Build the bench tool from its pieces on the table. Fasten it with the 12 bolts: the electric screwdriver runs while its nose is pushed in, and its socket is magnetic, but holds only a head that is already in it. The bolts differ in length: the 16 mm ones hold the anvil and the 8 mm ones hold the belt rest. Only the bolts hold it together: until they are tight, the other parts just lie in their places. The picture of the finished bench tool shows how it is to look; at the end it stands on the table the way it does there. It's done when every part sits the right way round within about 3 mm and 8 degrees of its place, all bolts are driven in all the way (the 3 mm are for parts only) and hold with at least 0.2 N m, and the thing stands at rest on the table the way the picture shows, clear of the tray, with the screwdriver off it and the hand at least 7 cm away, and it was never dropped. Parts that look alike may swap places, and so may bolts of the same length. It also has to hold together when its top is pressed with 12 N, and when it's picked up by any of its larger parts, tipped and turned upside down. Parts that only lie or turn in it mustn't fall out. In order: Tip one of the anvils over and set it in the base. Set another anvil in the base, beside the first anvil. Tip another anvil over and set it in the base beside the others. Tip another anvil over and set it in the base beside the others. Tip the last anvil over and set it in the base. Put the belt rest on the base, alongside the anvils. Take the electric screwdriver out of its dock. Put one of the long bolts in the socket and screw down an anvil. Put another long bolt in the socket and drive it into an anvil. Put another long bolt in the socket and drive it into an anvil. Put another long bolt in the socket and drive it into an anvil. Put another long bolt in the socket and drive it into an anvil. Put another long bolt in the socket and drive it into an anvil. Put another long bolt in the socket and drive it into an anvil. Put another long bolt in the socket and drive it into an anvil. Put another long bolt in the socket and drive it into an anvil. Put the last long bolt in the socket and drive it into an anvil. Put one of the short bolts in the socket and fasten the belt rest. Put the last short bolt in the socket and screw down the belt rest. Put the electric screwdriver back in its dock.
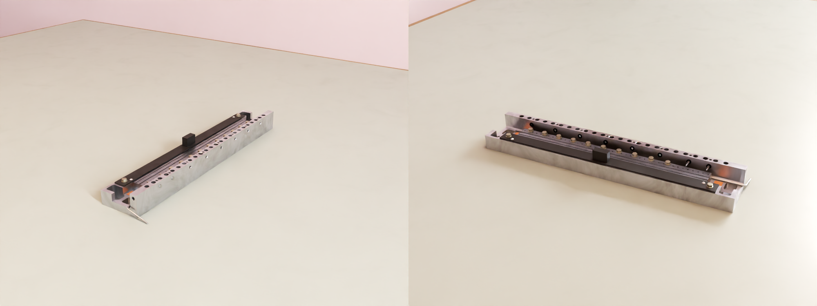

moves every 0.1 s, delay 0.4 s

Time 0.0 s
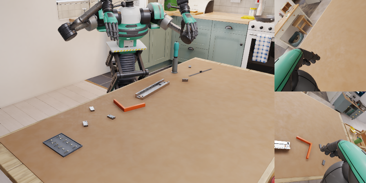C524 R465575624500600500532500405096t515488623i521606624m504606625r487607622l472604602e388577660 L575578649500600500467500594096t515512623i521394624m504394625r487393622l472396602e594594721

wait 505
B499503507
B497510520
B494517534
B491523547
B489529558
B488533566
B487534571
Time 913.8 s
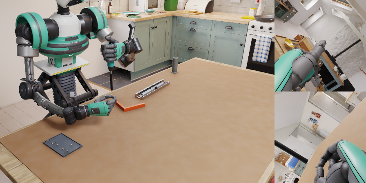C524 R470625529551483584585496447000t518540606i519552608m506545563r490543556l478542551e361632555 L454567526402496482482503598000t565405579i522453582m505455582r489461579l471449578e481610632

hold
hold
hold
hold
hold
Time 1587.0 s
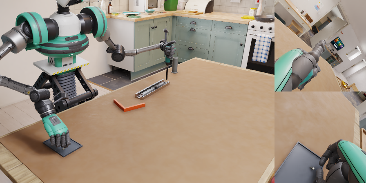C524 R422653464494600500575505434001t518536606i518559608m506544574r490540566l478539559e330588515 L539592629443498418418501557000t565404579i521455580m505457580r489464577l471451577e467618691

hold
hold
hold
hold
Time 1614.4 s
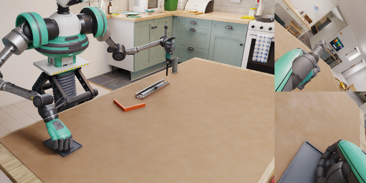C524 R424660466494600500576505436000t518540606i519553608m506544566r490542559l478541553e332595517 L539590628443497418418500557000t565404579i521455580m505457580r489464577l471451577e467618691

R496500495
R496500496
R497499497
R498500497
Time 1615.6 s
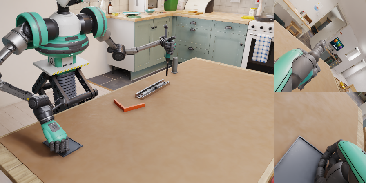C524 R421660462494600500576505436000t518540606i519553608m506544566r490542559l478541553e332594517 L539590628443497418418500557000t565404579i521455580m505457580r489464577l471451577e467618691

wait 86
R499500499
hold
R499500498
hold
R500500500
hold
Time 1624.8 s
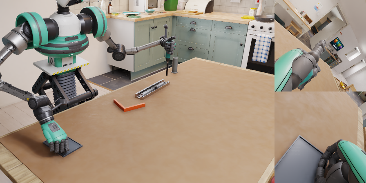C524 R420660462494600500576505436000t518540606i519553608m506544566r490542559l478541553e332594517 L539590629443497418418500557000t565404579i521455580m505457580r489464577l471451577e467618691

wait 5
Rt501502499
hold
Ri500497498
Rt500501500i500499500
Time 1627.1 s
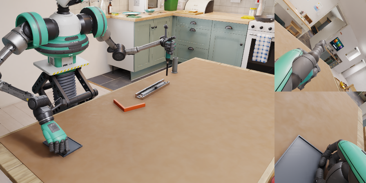C524 R420660462494600500576504436000t518536606i519558607m506544566r490542559l478541553e332594517 L539590629443497418418500557000t565404579i521455580m505457580r489464577l471451577e467618691

hold
hold
hold
Re501510506
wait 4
Ri501500501
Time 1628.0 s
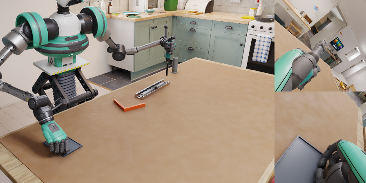C524 R420660462494600500576504436000t518537606i519557608m506544566r490542559l478541553e332596518 L539590629443497418418500557000t565404579i521455580m505457580r489464577l471451577e467618691

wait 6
Ri499501500
hold
hold
R499501500
hold
hold
hold
hold
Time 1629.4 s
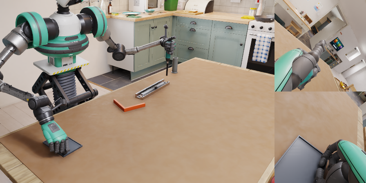C524 R421660462494600500576504436000t518537606i519557608m506544566r490542559l478541553e332596518 L539590629443497418418500557000t565404579i521455580m505457580r489464577l471451577e467618691

hold
Ri500500501
hold
hold
Ri500501501
hold
hold
hold
hold
hold
Ri499501502
hold
hold
Ri500501501
hold
hold
hold
hold
hold
hold
hold
hold
Ri500501500
hold
hold
Ri500501501
hold
hold
hold
hold
hold
hold
hold
hold
Ri499501501
hold
hold
hold
hold
Ri500501502
hold
hold
hold
hold
hold
hold
hold
Ri500502501
hold
hold
Ri500501501
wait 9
Ri499501500
hold
hold
Ri500501501
Rm500500503r500499503l500499502
Rt500504500i500496501m500500508r500499507l500498506
hold
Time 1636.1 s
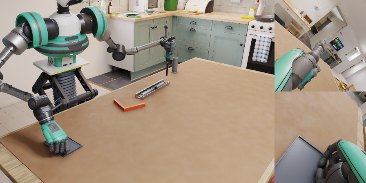C524 R420660462494600500576505436000t518537606i519557607m506544566r490542559l478541553e332596518 L539590629443497418418500557000t565404579i521455580m505457580r489464577l471451577e467618691

Ri500496500
Rt500503500i501496500r500500501
Rt500500499i500499499
Rt500502498i500498498m500500498r500500497l501501498
Rm500500497
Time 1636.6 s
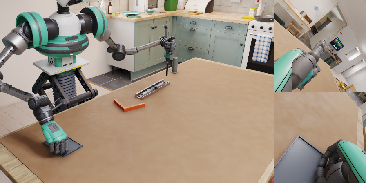C524 R420660462494600500576504436000t518540606i519554608m506543574r490540566l478539559e332596518 L539590629443497418418500557000t565404579i521455580m505457580r489464577l471451577e467618691

Ri500497499m500500497r500500497l501500497
Rm500500497r500500497l500500498
Rm500500497l500500498
Rm500500497r500501497l500501498
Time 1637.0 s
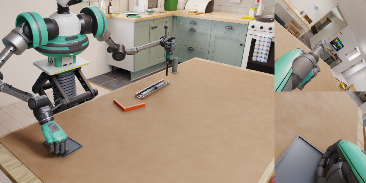C524 R420660462494600500576505436000t518540606i519554607m506544572r490540564l479539558e332596518 L539590629443497418418500557000t565404579i521455580m505457580r489464577l471451577e467618691

Rm500500497
Rl500501499
R499501500
hold
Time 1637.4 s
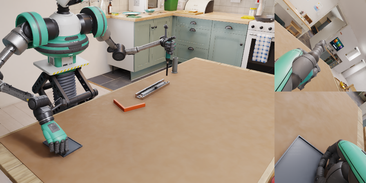C524 R420660462494600500576505436000t518540606i519553607m507544568r490541561l479540555e332596518 L539590629443497418418500557000t565404579i521455580m505457580r489464577l471451577e467618691

hold
hold
hold
hold
Re501509505
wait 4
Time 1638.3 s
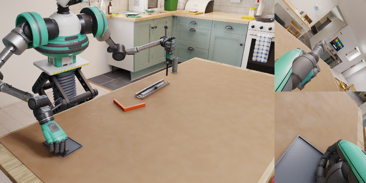C524 R420660462494600500576504436000t518540606i519553607m507544566r490541559l479541554e332598519 L539590629443497418418500557000t565404579i521455580m505457580r489464577l471451577e467618691

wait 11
Rt500502500
hold
hold
Rt500502499
hold
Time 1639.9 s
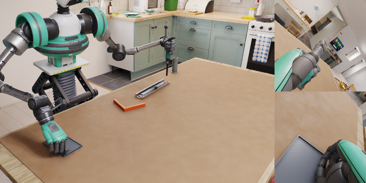C524 R420660462494600500576504436000t518540606i519553607m507544566r490541559l479541554e332599520 L539590629443497418418500557000t565404579i521455580m505457580r489464577l471451577e467618691

hold
hold
hold
hold
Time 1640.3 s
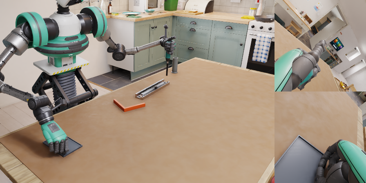C524 R420660462494600500576504436000t518540606i519553607m507544566r490541559l479541554e332599520 L539590629443497418418500557000t565404579i521455580m505457580r489464577l471451577e467618691

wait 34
Ri500498500
hold
Rt501507496i501495498
Rt502513492i502490494
Rt503517489i503486491m500501499r500501498l500500499
Ri503486490m500501498l500501498
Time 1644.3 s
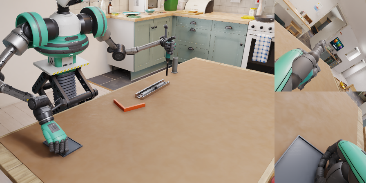C524 R420660462494600500576504436000t518540606i519553607m507544566r490541559l479541554e332599520 L539590629443497418418500557000t565404579i521455580m505457580r489464577l471451577e467618691

Ri503485490m500501498r500501498
Rm500500498r499501498l500501498
hold
R499501500m500500499
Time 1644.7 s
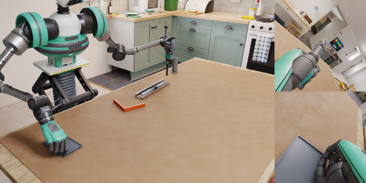C524 R420660462494600500576504436000t518541606i519553608m507545565r490542558l478541553e332599520 L539590629443497418418500557000t565404579i521455580m505457580r489464577l471451577e467618691

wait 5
Re501504502
hold
hold
hold
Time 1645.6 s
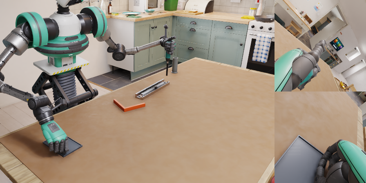C524 R420660462494600500576505436000t518541606i519553608m507545563r489543556l478542551e332599520 L539590629443497418418500557000t565404579i521455580m505457580r489464577l471451577e467618691

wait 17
Ri503485489
hold
Rt502516490
hold
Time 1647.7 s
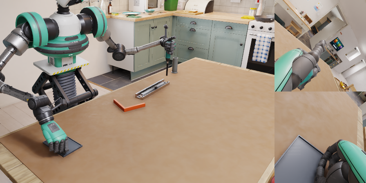C524 R420660462494600500576505436000t518541606i519553608m507545563r489543556l478542551e332600520 L539590629443497418418500557000t565404579i521455580m505457580r489464577l471451577e467618691

hold
hold
hold
hold
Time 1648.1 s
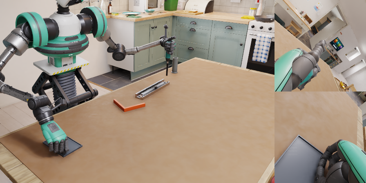C524 R420660462494600500576505436000t518541606i519553608m507545563r489543556l478542551e332599520 L539590629443497418418500557000t565404579i521455580m505457580r489464577l471451577e467618691

hold
hold
hold
hold
hold
hold
hold
hold
hold
Ri503484489
hold
hold
R500501500
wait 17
Rt503515490
R500500500
R501499501
R501497501
R501493501
R500488501i504485488
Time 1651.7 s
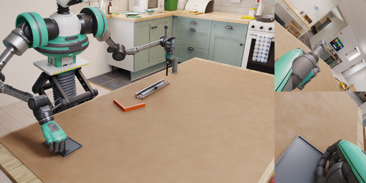C524 R420660462494600500576505436000t518541606i519553608m507545563r489543556l478542551e332599520 L539590629443497418418500557000t565404579i521455580m505457580r489464577l471451577e467618691

R500486501
R500487500
R500492500
hold
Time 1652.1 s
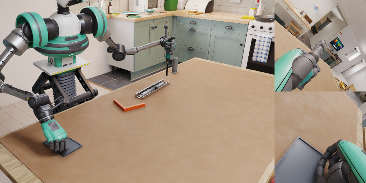C524 R421657462494600500576505436000t518541606i519553608m507545563r489543556l478542551e332599520 L539590628443497418418500557000t565404579i521455580m505457580r489464577l471451577e467618691

hold
hold
hold
hold
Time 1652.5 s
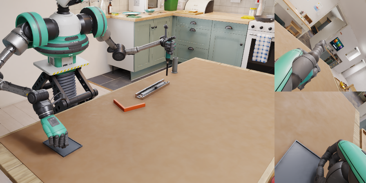C524 R421654462494600500576505436000t518541606i519553608m507545563r489543556l478542551e331597519 L539590628443497418418500557000t565404579i521455580m505457580r489464577l471451577e467618691

hold
hold
hold
hold
Ri504484488
hold
hold
hold
hold
hold
hold
hold
hold
hold
hold
hold
Rt502515491
hold
hold
hold
hold
hold
hold
Ri504484487
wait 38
R500496500
R501486500
R505479502499498500500
R512481509495496500500
R518486516492494501500
R521491520491493501500
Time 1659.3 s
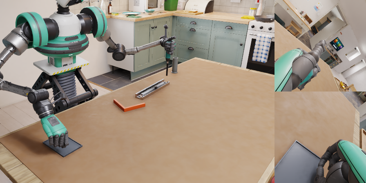C524 R421650462494600499577504436000t518541606i519553608m507545563r489543556l478542551e331597519 L539590628443497418418500557000t565404579i521455580m505457580r489464577l471451577e467618691

R522495522490493500500
R523498522490493500500
R524499521490493501500
R525498520490493501500
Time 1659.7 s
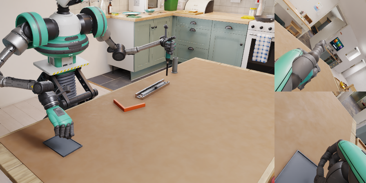C524 R429644469493599487582498443000t518541606i519553608m507545563r489543556l478542551e332597518 L539590629443497418418500557000t565404579i521455580m505457580r489464577l471451577e467618691

R525498520491492500500
R524498520491492500500
R523499520490493501500i504484486
R523498520490493501500
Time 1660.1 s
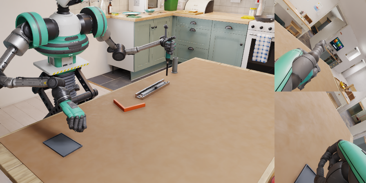C524 R440644477495596472588491453000t518541606i519553608m507545563r489543556l478542551e337602520 L539590628443497418418500557000t565404579i521455580m505457580r489464577l471451577e467618691

R524497521490493500500 L501498497
R524497520490493500500 L506494489500501500500
R523498519490493500500 L512490479500503500500
R524499519490493501500 L518486469501504499500
